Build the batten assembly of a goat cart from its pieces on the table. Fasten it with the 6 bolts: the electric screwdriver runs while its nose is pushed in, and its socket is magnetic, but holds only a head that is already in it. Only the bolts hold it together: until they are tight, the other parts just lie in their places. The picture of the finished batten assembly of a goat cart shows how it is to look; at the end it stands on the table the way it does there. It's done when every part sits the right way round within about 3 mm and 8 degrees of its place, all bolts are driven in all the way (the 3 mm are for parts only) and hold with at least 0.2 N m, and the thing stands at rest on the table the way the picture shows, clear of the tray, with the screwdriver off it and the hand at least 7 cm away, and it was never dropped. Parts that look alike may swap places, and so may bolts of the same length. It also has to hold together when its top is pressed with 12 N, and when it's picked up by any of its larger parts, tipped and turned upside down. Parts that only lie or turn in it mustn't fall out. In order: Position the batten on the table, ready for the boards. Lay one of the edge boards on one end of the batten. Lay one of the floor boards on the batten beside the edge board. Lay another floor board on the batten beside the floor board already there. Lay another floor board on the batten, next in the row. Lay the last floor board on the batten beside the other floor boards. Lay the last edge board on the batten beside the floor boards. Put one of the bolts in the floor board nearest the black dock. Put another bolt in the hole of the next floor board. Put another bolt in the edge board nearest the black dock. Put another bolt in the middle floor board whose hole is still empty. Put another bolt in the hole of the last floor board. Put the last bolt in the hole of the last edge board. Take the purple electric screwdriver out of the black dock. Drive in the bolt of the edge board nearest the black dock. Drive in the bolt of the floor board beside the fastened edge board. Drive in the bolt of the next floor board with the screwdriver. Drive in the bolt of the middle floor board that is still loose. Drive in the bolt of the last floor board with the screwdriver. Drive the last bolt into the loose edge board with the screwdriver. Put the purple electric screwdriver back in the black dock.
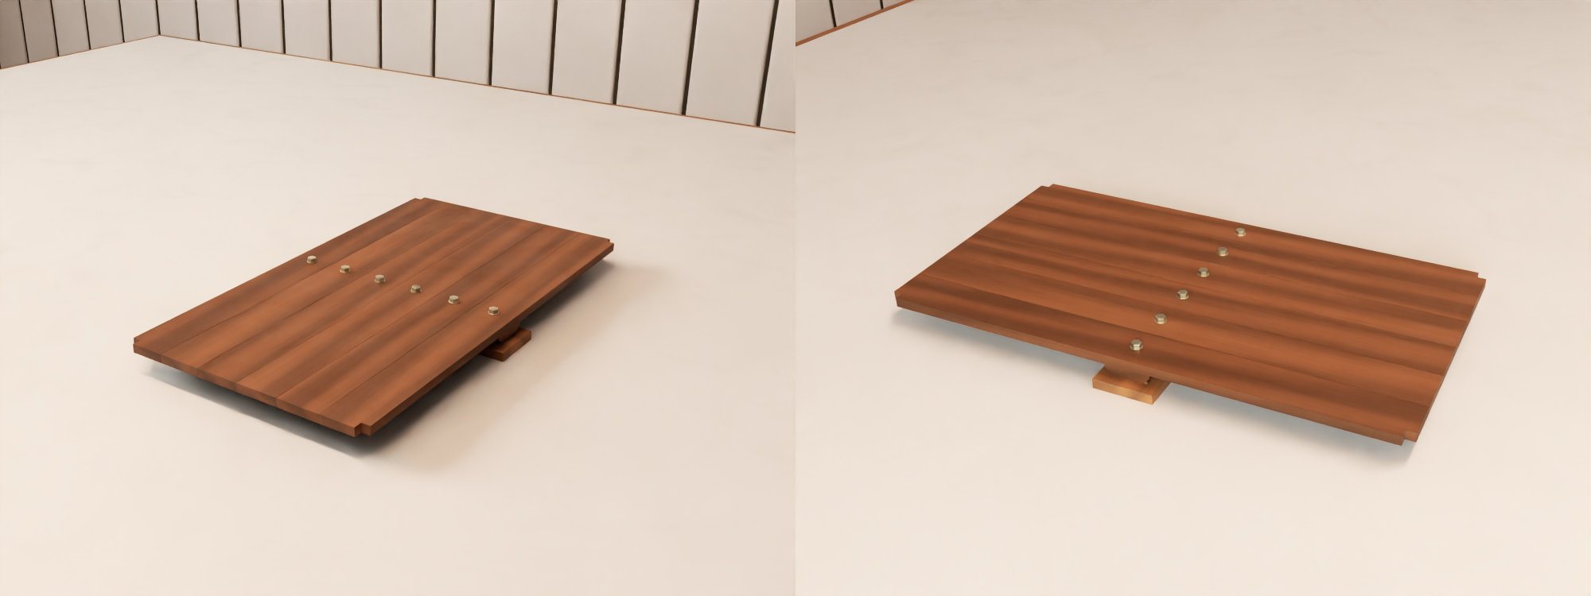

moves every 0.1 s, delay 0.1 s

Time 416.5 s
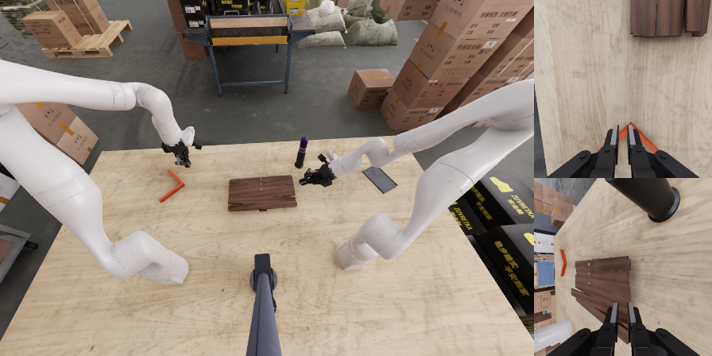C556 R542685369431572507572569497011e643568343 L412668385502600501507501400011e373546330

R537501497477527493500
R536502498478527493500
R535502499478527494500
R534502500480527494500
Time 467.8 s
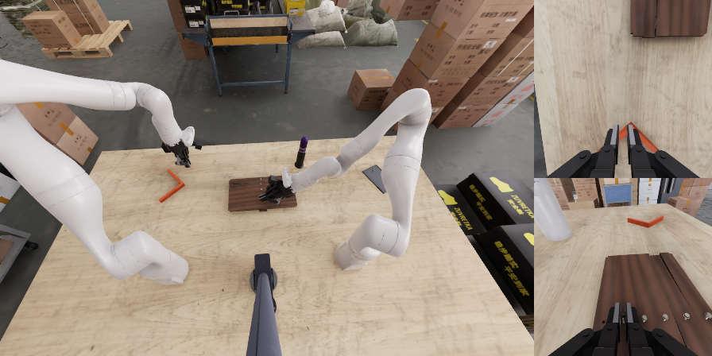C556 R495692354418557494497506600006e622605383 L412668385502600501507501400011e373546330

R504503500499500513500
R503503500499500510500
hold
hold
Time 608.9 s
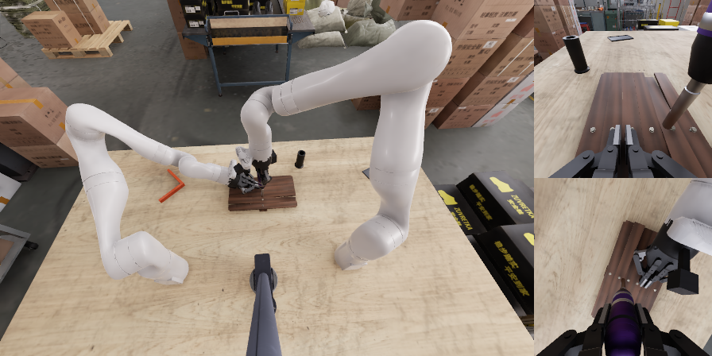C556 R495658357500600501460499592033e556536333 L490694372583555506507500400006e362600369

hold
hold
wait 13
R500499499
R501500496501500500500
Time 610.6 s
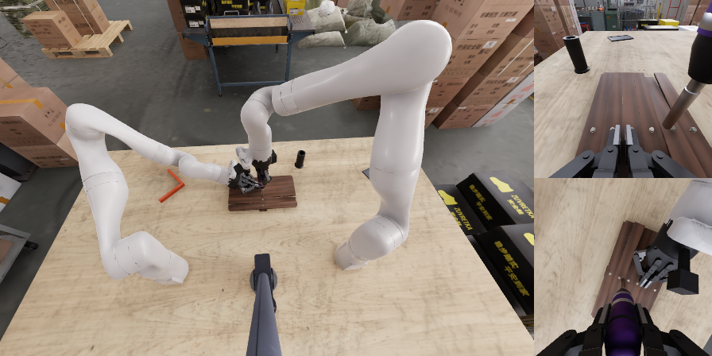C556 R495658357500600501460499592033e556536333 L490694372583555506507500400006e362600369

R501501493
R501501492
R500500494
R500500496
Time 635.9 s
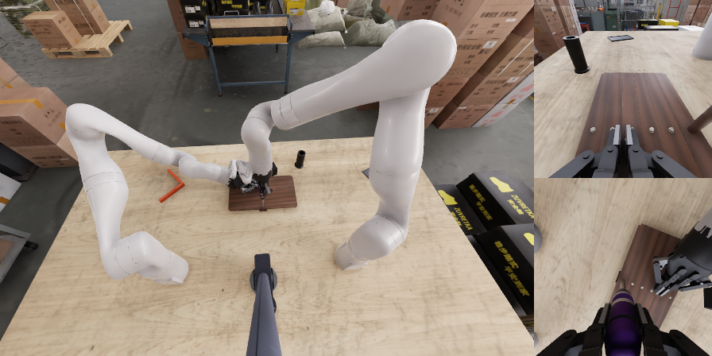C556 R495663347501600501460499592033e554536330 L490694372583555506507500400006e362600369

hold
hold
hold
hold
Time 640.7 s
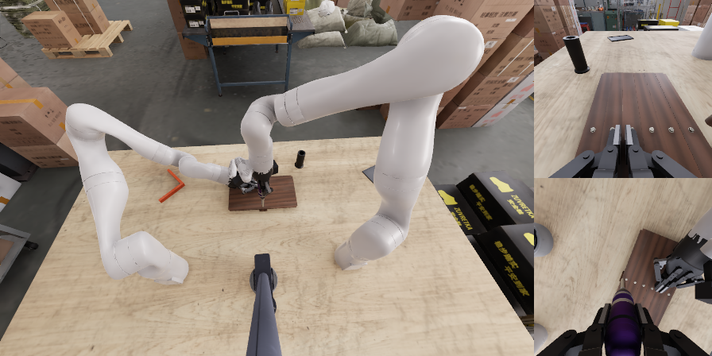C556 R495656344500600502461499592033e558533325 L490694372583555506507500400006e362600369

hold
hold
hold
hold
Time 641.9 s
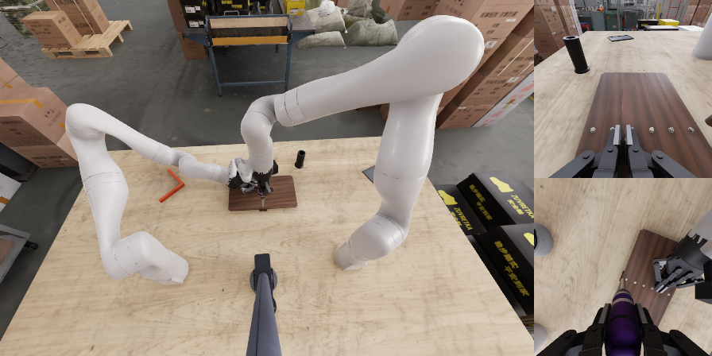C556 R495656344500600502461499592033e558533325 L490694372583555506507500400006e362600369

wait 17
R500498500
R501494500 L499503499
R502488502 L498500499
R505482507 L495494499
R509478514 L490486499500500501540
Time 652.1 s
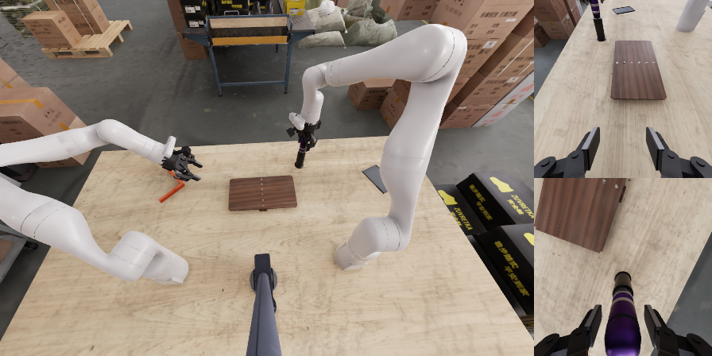C556 R543665409500600501460499592056e577544351 L428668373565576505507500400060e320593315

R500487500
R500478500
R501472500
R500468501
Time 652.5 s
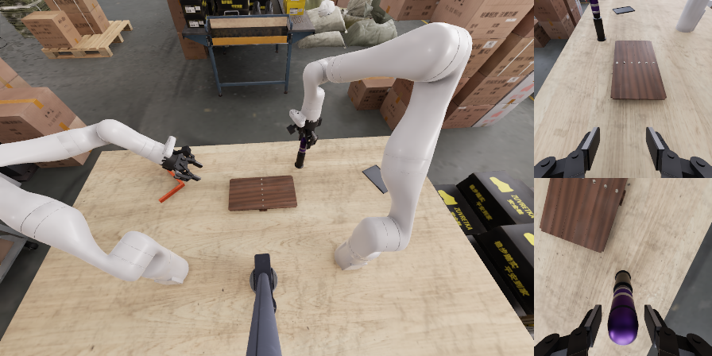C556 R543659409500600501460499592056e578542348 L428668373565576505507500400060e320593315

R500469500
R500477500
R501486500
R500495500
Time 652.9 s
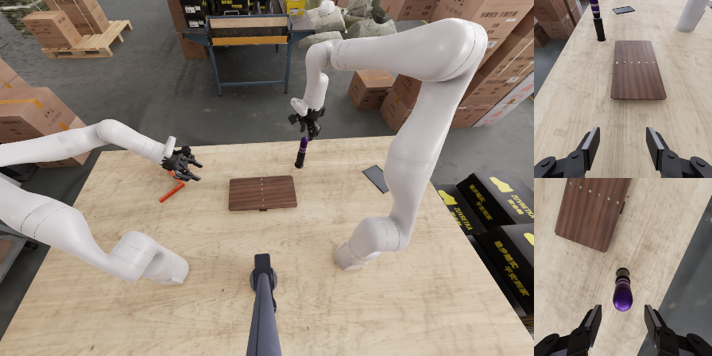C556 R543647409500600502460499592056e579540344 L428668373565576505507500400060e320593315

hold
hold
hold
hold
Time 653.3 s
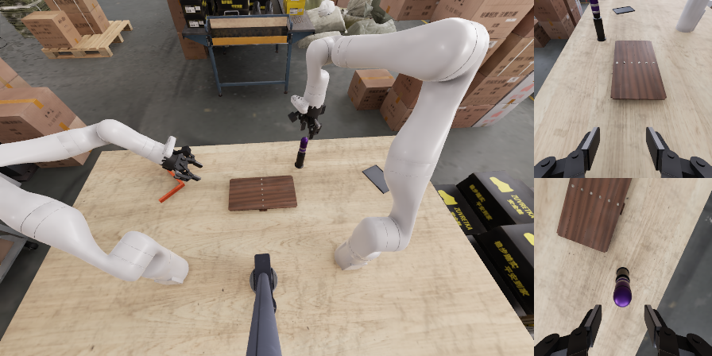C556 R543647409500600501460499592056e578540344 L428668373565576505507500400060e320593315

hold
hold
hold
hold
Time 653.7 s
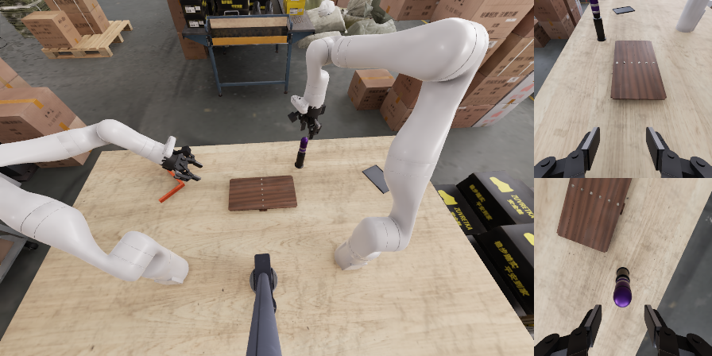C556 R543647409500600501460499592056e578540344 L428668373565576505507500400060e320593315

hold
hold
hold
hold
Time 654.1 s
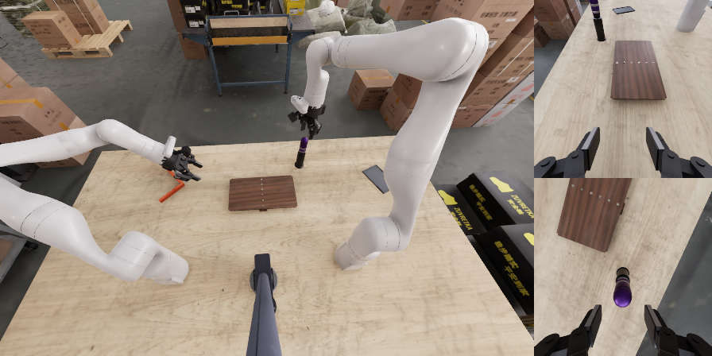C556 R543647409500600501460499592056e578540344 L428668373565576505507500400060e320593315

done
